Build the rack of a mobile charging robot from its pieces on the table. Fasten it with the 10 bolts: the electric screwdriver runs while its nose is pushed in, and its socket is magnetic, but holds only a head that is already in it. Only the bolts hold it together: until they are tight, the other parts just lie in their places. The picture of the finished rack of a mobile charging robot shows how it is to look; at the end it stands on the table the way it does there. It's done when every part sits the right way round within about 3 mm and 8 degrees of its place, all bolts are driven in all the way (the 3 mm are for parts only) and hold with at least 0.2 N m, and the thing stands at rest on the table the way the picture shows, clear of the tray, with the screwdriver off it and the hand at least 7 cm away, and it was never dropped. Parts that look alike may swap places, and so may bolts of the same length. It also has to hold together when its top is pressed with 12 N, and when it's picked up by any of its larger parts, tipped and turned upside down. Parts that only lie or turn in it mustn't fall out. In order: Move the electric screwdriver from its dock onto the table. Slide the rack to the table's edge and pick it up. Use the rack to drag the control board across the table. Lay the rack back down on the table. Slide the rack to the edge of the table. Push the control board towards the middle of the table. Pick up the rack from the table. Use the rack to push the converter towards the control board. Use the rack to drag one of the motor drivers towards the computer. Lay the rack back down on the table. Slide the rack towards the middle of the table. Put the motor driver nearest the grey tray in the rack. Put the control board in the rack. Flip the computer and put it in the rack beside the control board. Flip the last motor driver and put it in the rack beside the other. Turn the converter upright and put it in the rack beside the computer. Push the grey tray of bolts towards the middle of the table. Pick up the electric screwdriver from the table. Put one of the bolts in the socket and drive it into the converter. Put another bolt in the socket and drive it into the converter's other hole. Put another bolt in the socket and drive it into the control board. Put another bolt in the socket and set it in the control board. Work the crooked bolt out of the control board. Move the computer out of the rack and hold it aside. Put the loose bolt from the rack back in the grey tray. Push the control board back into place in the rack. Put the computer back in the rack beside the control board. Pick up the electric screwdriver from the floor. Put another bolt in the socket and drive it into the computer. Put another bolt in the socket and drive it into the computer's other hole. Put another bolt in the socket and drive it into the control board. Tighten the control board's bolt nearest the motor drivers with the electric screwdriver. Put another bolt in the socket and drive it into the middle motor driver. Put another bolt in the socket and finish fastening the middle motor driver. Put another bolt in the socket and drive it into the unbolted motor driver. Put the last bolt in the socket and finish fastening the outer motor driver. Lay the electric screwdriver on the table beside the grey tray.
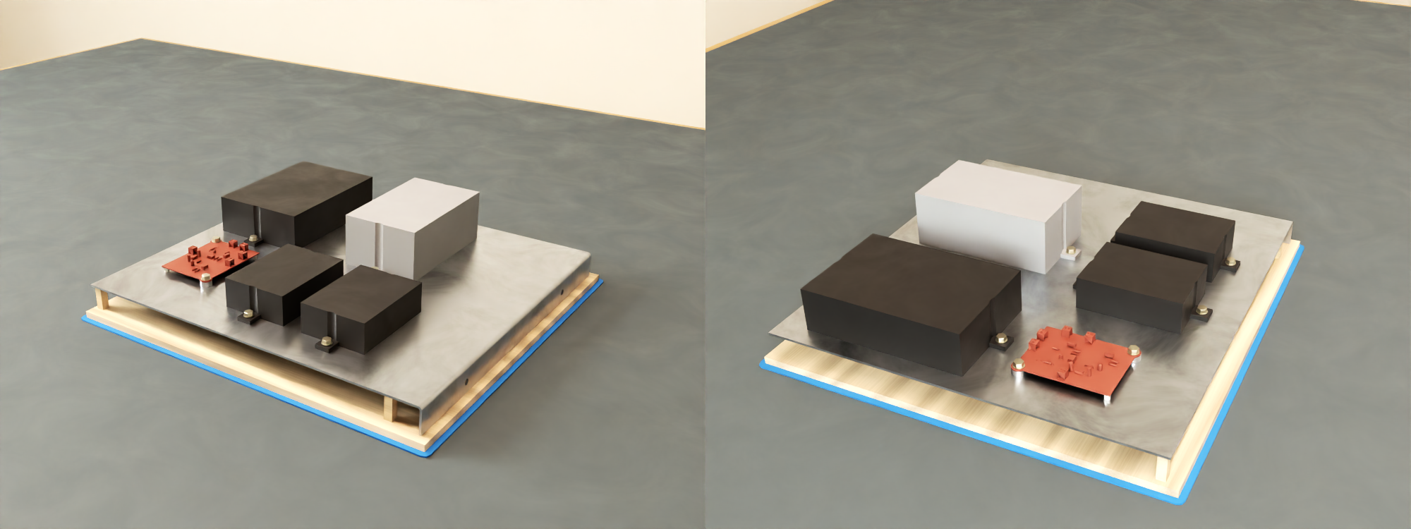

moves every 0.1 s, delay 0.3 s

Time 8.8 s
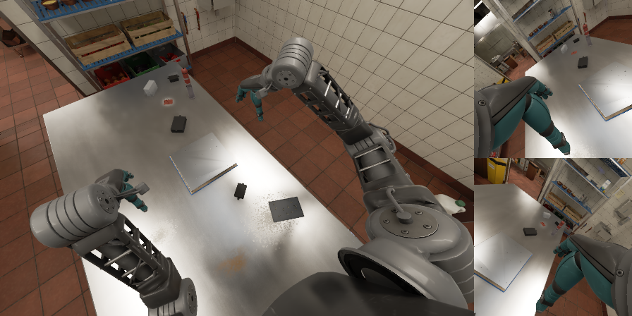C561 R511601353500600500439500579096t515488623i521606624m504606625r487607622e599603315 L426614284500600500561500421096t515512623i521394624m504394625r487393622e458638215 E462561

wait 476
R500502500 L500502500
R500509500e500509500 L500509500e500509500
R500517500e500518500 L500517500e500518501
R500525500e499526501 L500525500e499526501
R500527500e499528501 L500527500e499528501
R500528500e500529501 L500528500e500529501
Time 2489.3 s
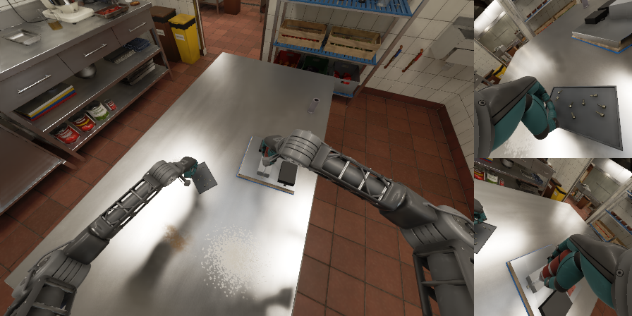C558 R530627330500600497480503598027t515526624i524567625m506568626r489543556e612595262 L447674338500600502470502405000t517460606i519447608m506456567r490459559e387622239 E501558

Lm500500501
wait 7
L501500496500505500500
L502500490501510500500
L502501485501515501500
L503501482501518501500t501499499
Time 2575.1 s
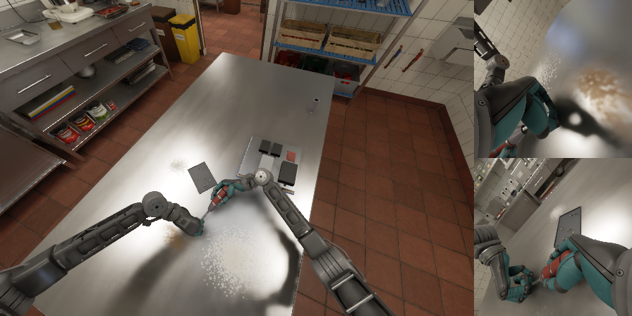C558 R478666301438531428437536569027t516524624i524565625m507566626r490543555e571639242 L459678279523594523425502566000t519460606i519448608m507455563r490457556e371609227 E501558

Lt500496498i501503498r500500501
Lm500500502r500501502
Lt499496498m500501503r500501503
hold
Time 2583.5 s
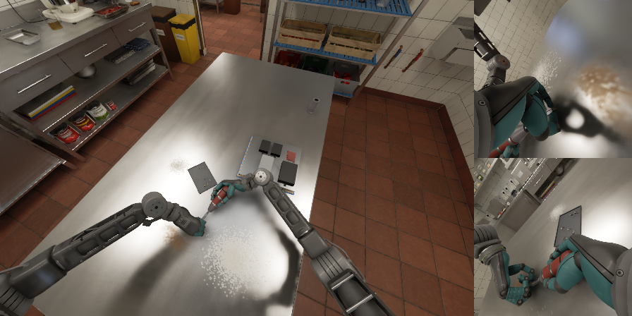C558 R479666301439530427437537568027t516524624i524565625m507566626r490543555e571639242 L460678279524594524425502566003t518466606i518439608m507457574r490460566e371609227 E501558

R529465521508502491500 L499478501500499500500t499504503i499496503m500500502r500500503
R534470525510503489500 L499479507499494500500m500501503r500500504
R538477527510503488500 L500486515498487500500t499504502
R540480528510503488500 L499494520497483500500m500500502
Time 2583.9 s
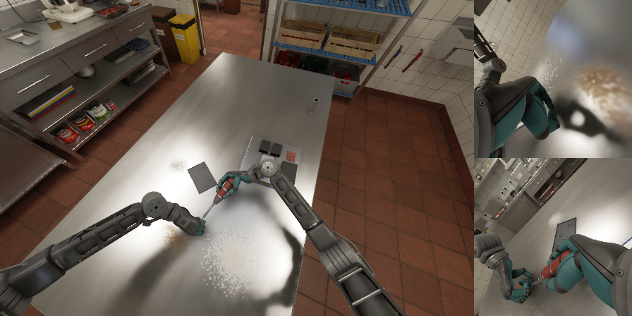C558 R486656308440536429439537570027t516524624i524565625m507566626r490543555e577635247 L460676279524594525425502566000t518461603i519445605m507457570r490460562e370607228 E501558

R540479528511503488500 L498498522497481500500
R538477528511503488500 L498500523497481500500
R538476528511503487500 L498500522497480500500
R537474527511503487500 L499500522497480500500
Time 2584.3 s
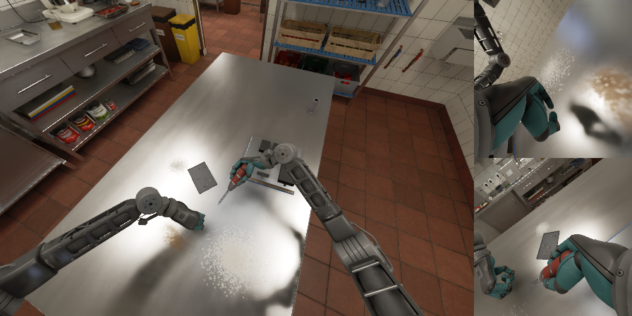C558 R502647319444555438448535578027t516524624i524565625m507566626r490543555e587628253 L459670284520595525416503554001t517465606i518441608m507457573r490460566e369605228 E501558

R537474527511503487500 L499500522497481500500
R537476527511503487500 L498499523497481500500
R538478528511503487500 L498499523497481499500
R539481529511503487500 L498499522497480499500
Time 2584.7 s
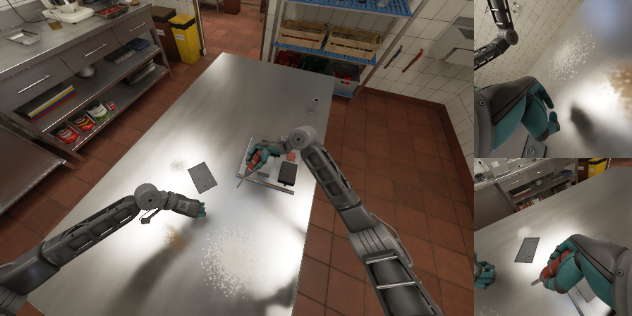C558 R518638331453573451458531585027t516524624i524565625m507566626r490543555e594619258 L458670293513596525404505528001t517465606i518440608m507457574r490460566e370606228 E501558

R538484529512503486500 L498500521497480499500
R538488529513503486500 L498500521497481499500
R537490528513503486500 L499500521497481499500
R538493528512504486500 L499500522498481498500
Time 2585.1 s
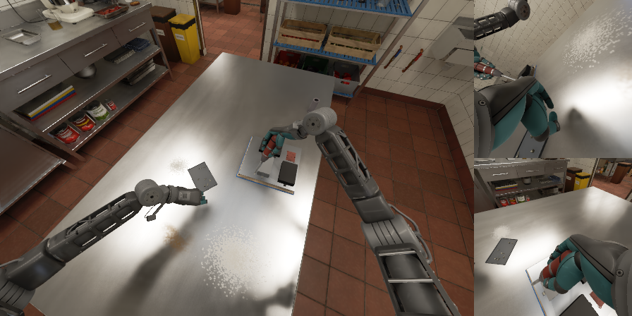C558 R534630342466587465467524591027t516524624i524565625m507566626r490543555e599611262 L457670303507597523400507501001t517465606i518440608m507457574r490460566e371607230 E501558

R536494528512504486500 L499500523498480498500
R533500525511503487500 L498500523498480498500
R528505521509502490500 L498500523498481498500
R522513516506502493500t502531489 L498500522498481497500
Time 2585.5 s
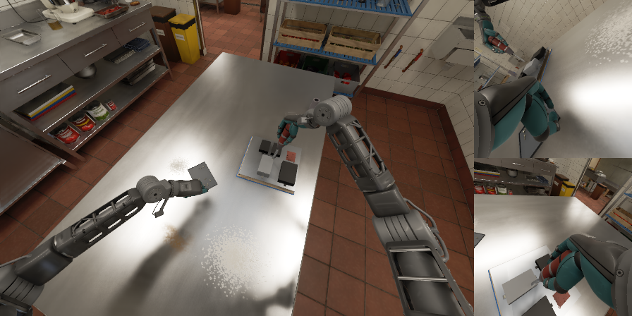C558 R550626355484597483475513596027t516524624i524565625m507566626r490543555e603605263 L457670311503598520404508473001t517465606i518440608m507457574r490460566e373610231 E501558

R517518513 L498500522498481497500
R512519510 L498500523499480498500
R509517508501500499500 L498500523499480498500
R506510505 L499499524499480497500
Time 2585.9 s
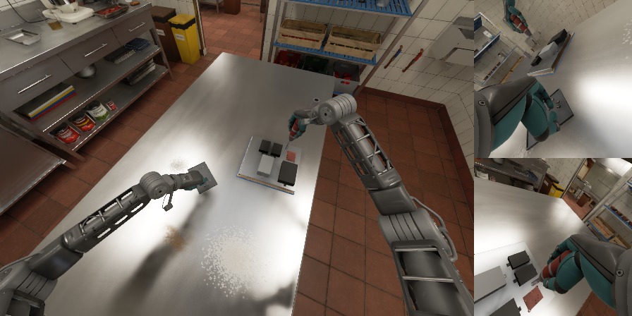C558 R562628364498600496480504598027t516524624i524565625m507566626r490543555e605603263 L456670320501599517415510448001t517465606i518440608m507457574r490460566e377613233 E501558

L498499523499481497500
L498498522499481497500
L498499520500481497500
L499499519500480497500
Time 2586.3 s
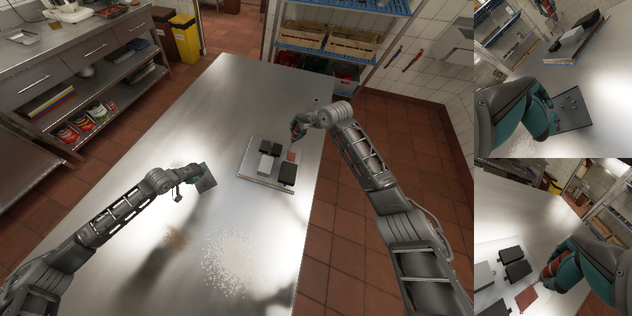C558 R567636368500600496480503598027t516524624i524565625m507566626r490543555e604605263 L455670330500599515434511426001t517465606i518440608m507457574r490460566e382619235 E501558

L499500519500480497500
L499499520500481497500
L498499520500482497500
L499498517500486498500
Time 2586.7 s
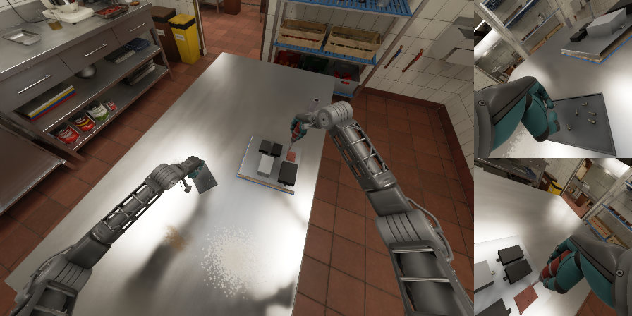C558 R567636368500600497480503598027t516524624i524565625m507566626r490543555e604605263 L454670338501599513457513411001t517465606i518440608m507457574r490460566e389624237 E501558

L499499512500490499500
L500499506501494499500
L500500502
Rm499484493
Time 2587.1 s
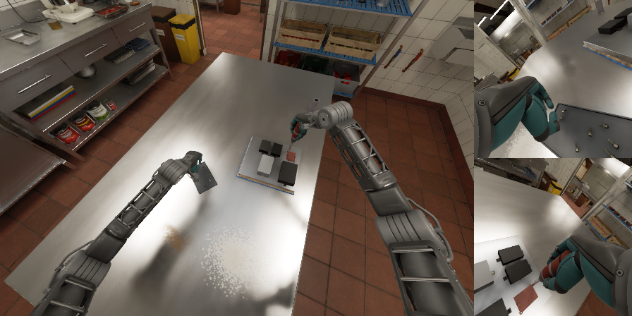C558 R567636368500600497480503598027t516524624i524565625m507566626r490543555e604605263 L453669346502599513481513403001t517465606i518440608m507457574r490460566e397629240 E501558

hold
hold
hold
hold
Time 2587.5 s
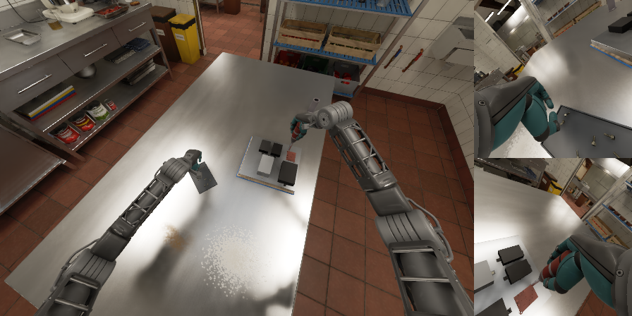C558 R567636368500600497480503598027t516524624i524565625m507566626r490543555e604604263 L453669347503599514486514402001t517465606i518440608m507457574r490460566e399630240 E501558

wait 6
Rt501531489
hold
hold
Rt502531489
hold
hold
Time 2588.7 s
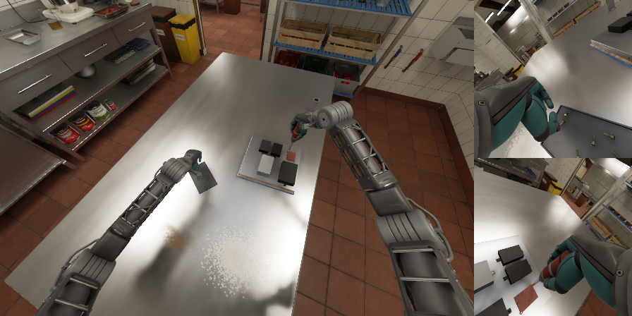C558 R567635368500600497480503598027t516524624i524565625m506566626r490543555e604605263 L453669347502599514486514402001t517465606i518440608m507457574r490460566e399630240 E501558

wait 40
Rt503531489
hold
hold
hold
Rt502531489
hold
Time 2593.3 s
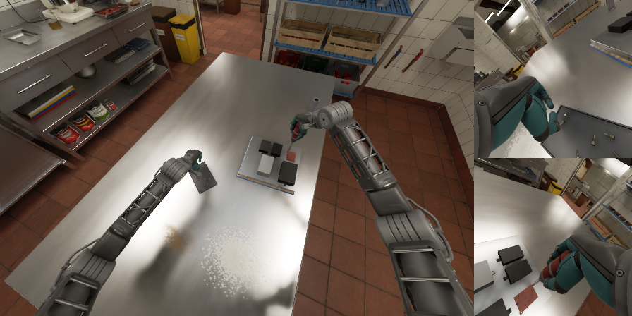C558 R567635368500600497480503598027t516524624i524565625m506566626r490543555e604605263 L453669347502599514486514402001t517465606i518440608m507457574r490460566e399630240 E501558

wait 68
Rt501531489
hold
hold
Rt502531489
hold
hold
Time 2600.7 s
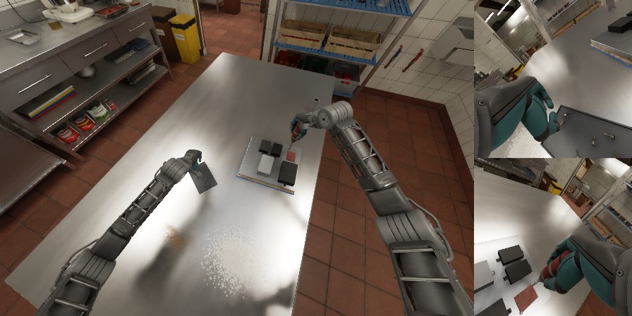C558 R567635368500600497480503598027t515524624i524565625m506566626r490543555e604605263 L453669347502599514486514402001t517465606i518440608m507457574r490460566e399630240 E501558

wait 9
Ri497484495
hold
Rt503531489
hold
hold
hold
hold
hold
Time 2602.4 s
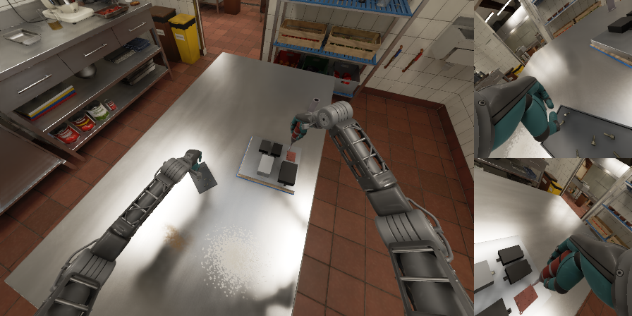C558 R567635368500600497480503598027t515524624i524565626m506566626r490543555e604605263 L453669347502599514486514402001t517465606i518440608m507457574r490460566e399630240 E501558

hold
Rt502531489
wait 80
Ri497484494
hold
hold
hold
hold
hold
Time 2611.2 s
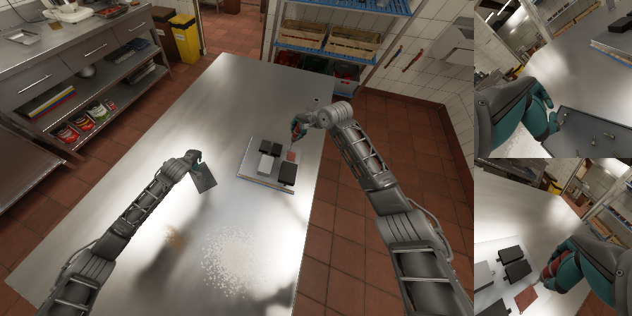C558 R567635368500600497480503598027t515524624i523565625m506566626r490543555e604605263 L453669347502599514486514402001t517465606i518440608m507457574r490460566e399630240 E501558

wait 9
Rt501531489
hold
hold
hold
hold
hold
hold
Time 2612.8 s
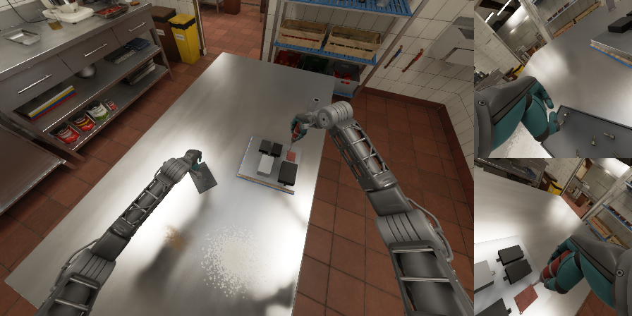C558 R567635368500600497480503598027t515524624i523565625m506566626r490543555e604605263 L453669347502599514486514402001t517465606i518440608m507457574r490460566e399630240 E501558

hold
hold
hold
hold
hold
Rt502531490
hold
Ri498485495
Rt503531489
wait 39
Rt504531489
hold
Rt503531489
hold
hold
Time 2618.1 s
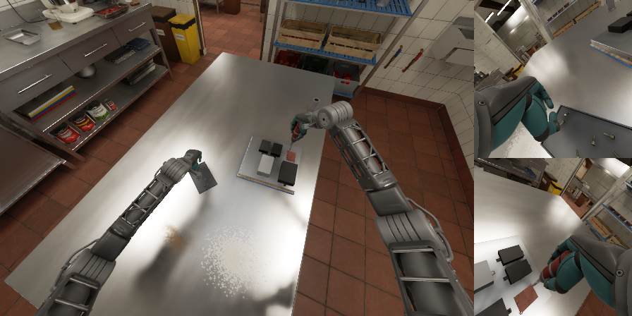C558 R567635368500600497480503598027t515524624i523565625m506566626r490543555e604605263 L453669347502599514486514402001t517465606i518440608m507457574r490460566e399630240 E501558

hold
hold
hold
hold
hold
hold
hold
hold
Rt502531489
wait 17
Ri499485495
hold
Rt501531489
hold
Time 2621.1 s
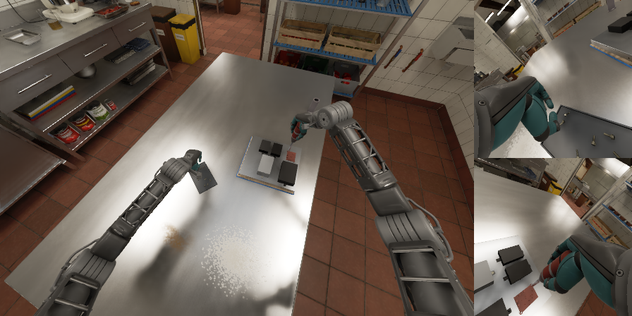C558 R567635368500600497480503598027t515524624i523565625m506566626r490543555e604605263 L453669347502599514486514402001t517465606i518440608m507457574r490460566e399630240 E501558

Rt502531489
hold
hold
hold
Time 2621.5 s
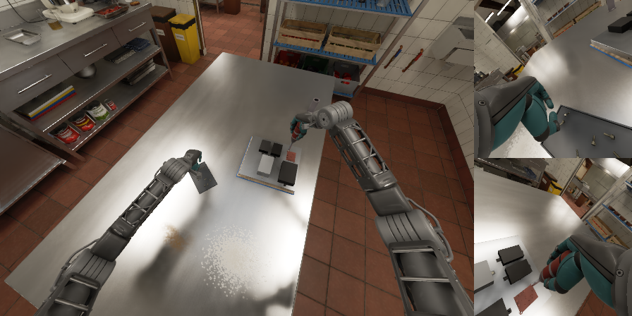C558 R567635368500600497480503598027t515524624i525564625m506566626r490543555e604605263 L453669347502599514486514402001t517465606i518440608m507457574r490460566e399630240 E501558

Rt503531489
hold
hold
hold
hold
Rt503531489
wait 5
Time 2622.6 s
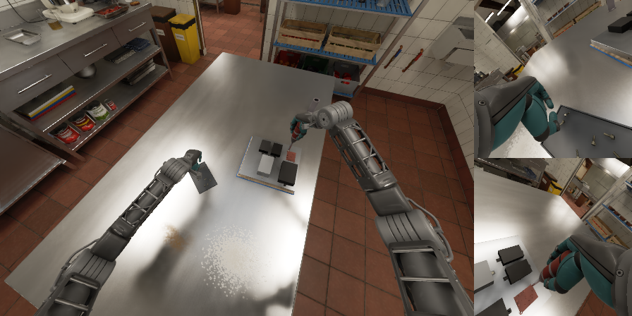C558 R567635368500600497480503598027t515524624i525564625m506566626r490543555e604605263 L453669347502599514486514402001t517465606i518440608m507457574r490460566e399630240 E501558

Rt504531489
hold
Ri496485495
hold
Ri497485495
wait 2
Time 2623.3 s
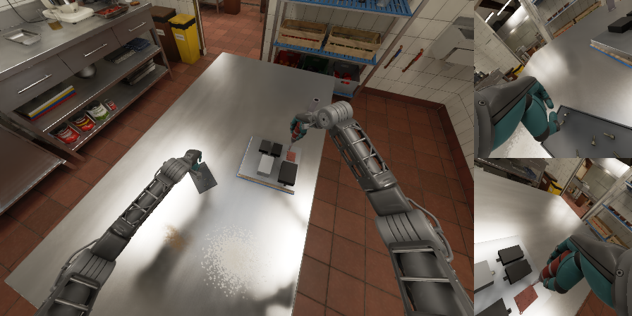C558 R567636368500600497480503598027t516524624i525565625m506566626r490543555e604605263 L453669347502599514486514402001t517465606i518440608m507457574r490460566e399630240 E501558

Rt502531489
hold
hold
hold
R499499501
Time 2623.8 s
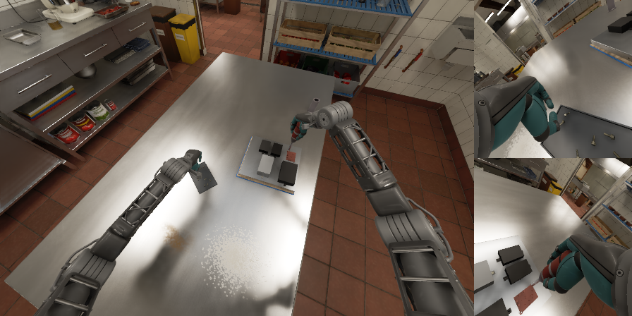C558 R567635368500600497480503598027t516524624i524565625m506566626r490543555e604605263 L453669347502599514486514402001t517465606i518440608m507457574r490460566e399630240 E501558

R499500501
R499501501
R500501500
R500501500
hold
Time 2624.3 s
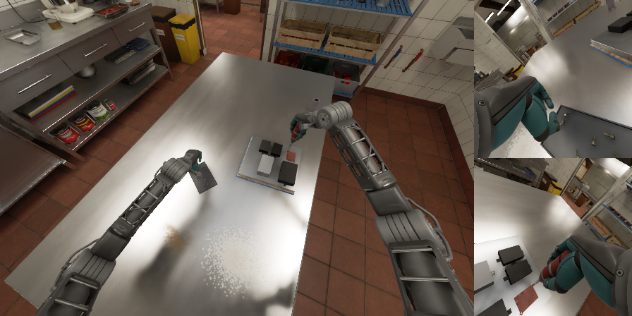C558 R566636368500600497480503598027t516524624i524565625m506566626r490543555e604605263 L453669347502599514486514402001t517465606i518440608m507457574r490460566e399630240 E501558

R500500501
hold
hold
hold
hold
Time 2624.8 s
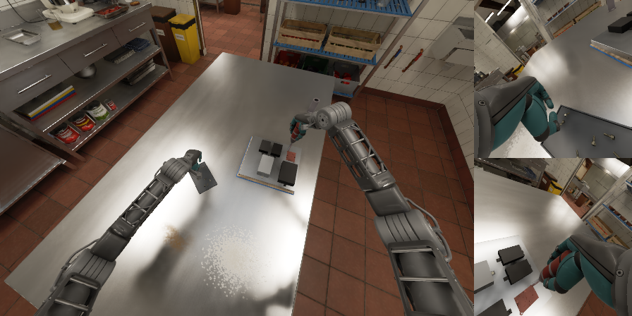C558 R566636368499600497480503598027t516524624i524565625m506566626r490543555e604605263 L453669347502599514486514402001t517465606i518440608m507457574r490460566e399630240 E501558

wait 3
R500499500
R500498500
R500497500
hold
R500496501
R500496501
Rt502531489
R500498500
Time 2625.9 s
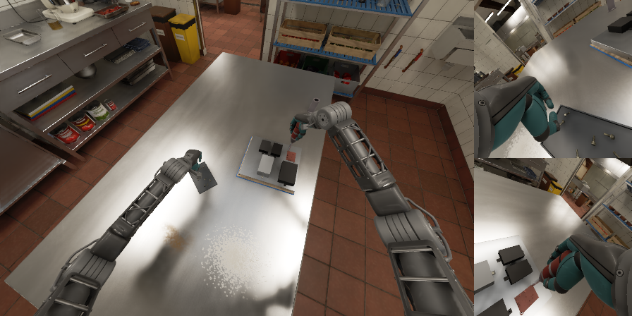C558 R566636368500600497480503598027t516524624i524565625m506566626r490543555e604605263 L453669347502599514486514402001t517465606i518440608m507457574r490460566e399630240 E501558

hold
hold
hold
hold
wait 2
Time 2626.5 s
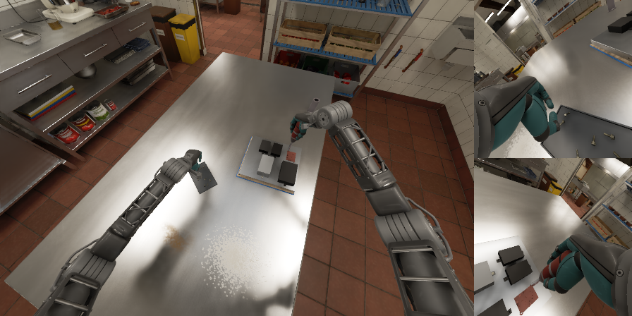C558 R566635368500600497480503598027t516524624i524565625m506566626r490543555e604605263 L453669347502599514486514402001t517465606i518440608m507457574r490460566e399630240 E501558

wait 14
Rt501531489
hold
hold
Rt502531489
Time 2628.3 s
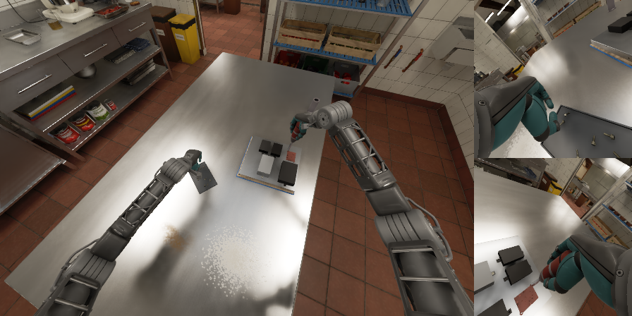C558 R566635368500600497480503598027t516524624i524565625m506566626r490543555e604605263 L453669347502599514486514402001t517465606i518440608m507457574r490460566e399630240 E501558

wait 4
Rt503531489
hold
hold
hold
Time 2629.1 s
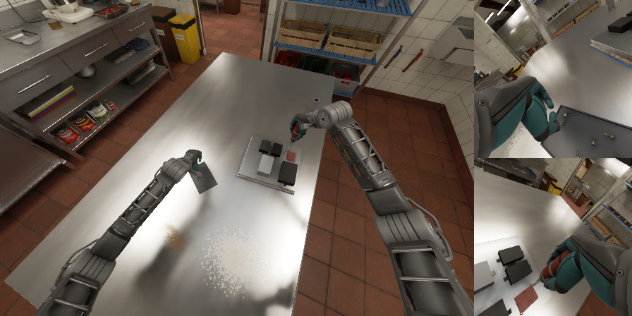C558 R566635368500600497480503598027t515524624i524565625m506566626r490543555e604605263 L453669347502599514486514402001t517465606i518440608m507457574r490460566e399630240 E501558

hold
hold
hold
hold
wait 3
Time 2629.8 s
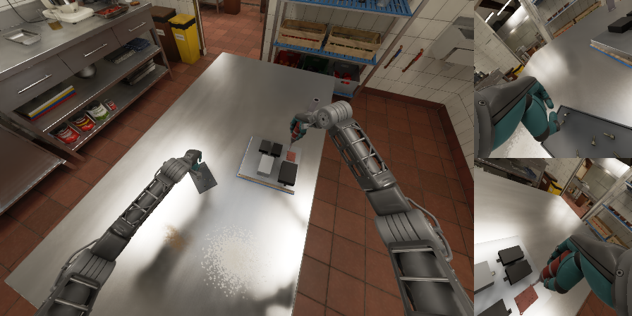C558 R566635368500600497480503598027t515524624i524565625m506566626r490543555e604605263 L453669347502599514486514402001t517465606i518440608m507457574r490460566e399630240 E501558

hold
hold
hold
hold
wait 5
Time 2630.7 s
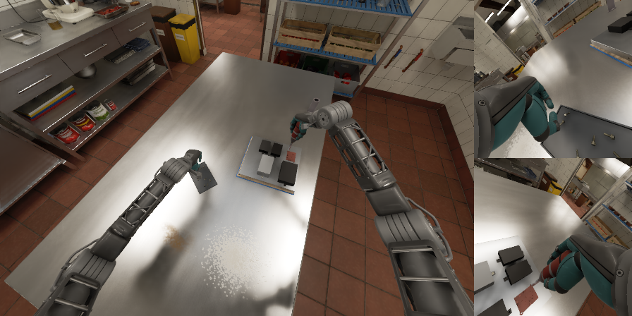C558 R566635368500600497480503598027t515524624i524565625m506566626r490543555e604605263 L453669347502599514486514402001t517465606i518440608m507457574r490460566e399630240 E501558

hold
hold
hold
hold
hold
Rt503531489
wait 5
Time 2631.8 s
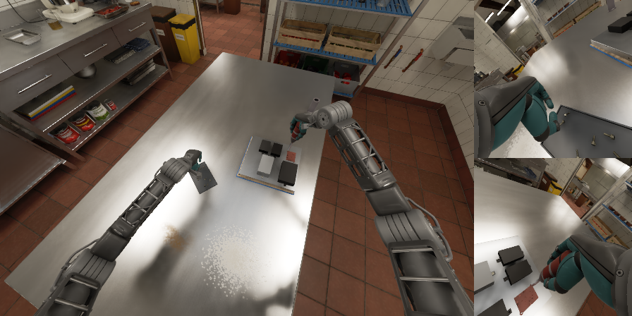C558 R566635368500600497480503598027t515524624i524565625m506566626r490543555e604605263 L453669347502599514486514402001t517465606i518440608m507457574r490460566e399630240 E501558

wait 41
Rt504531489
hold
Rt503531489m500485494
Ri497484494
hold
Rm499485494
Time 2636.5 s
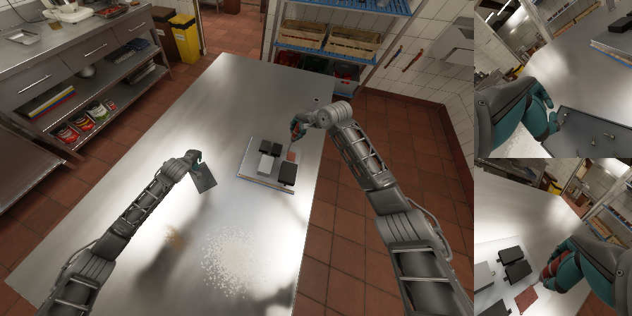C558 R566635368500600497480503598027t516524624i524565625m506566626r490543555e604605263 L453669347502599514486514402001t517465606i518440608m507457574r490460566e399630240 E501558

hold
hold
hold
hold
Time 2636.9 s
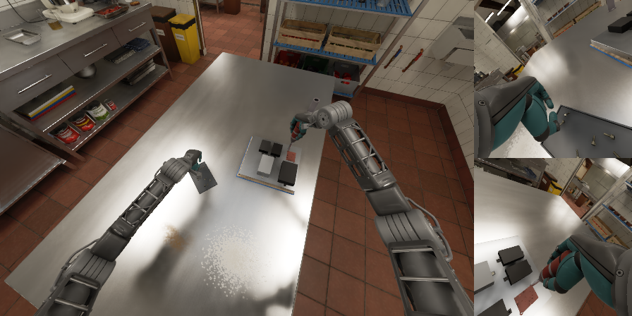C558 R566635368500600497480503598027t516524624i524565625m507566626r490543555e604605263 L453669347502599514486514402001t517465606i518440608m507457574r490460566e399630240 E501558

hold
hold
hold
Rt502531489
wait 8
Ri498485495
hold
Rt502531489
hold
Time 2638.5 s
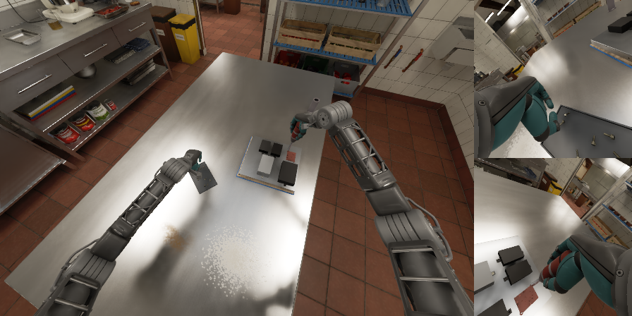C558 R566635368500600497480503598027t516524624i524565625m507566626r490543555e604605263 L453669347502599514486514402001t517465606i518440608m507457574r490460566e399630240 E501558

hold
hold
hold
hold
R501500500
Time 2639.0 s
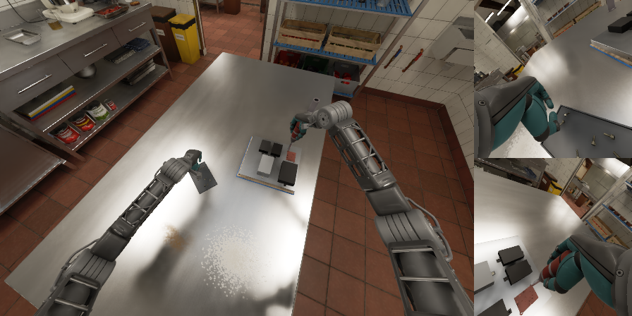C558 R566635368500600497480503598027t516524624i524565625m507566626r490543555e604605263 L453669347502599514486514402001t517465606i518440608m507457574r490460566e399630240 E501558

hold
R501501500
R500501501
R500501501
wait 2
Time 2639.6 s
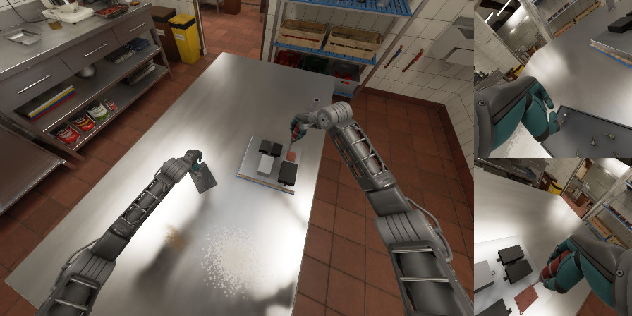C558 R567636368500600497480503598027t516524624i524565625m507566626r490543555e604605263 L453669347502599514486514402001t517465606i518440608m507457574r490460566e399630240 E501558

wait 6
R500500500
hold
R500500500
hold
hold
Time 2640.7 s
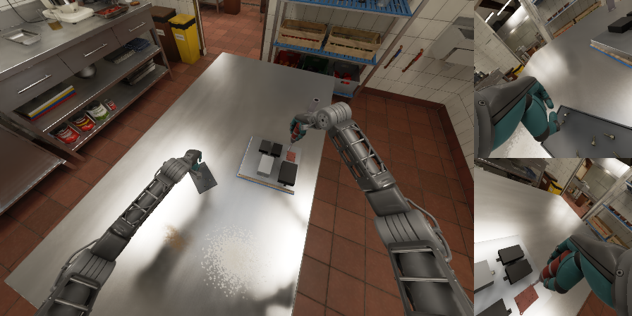C558 R566637368500600497480503598027t516524624i524565625m507566626r490543555e604605263 L453669347502599514486514402001t517465606i518440608m507457574r490460566e399630240 E501558

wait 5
R500500501
hold
R500500501
R500500501
hold
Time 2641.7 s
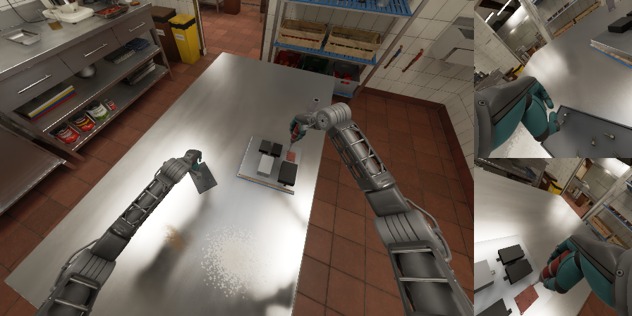C558 R566637368500600497480503598027t516524624i524565625m507566626r490543555e604605263 L453669347502599514486514402001t517465606i518440608m507457574r490460566e399630240 E501558

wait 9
Rt503531489
hold
hold
hold
hold
hold
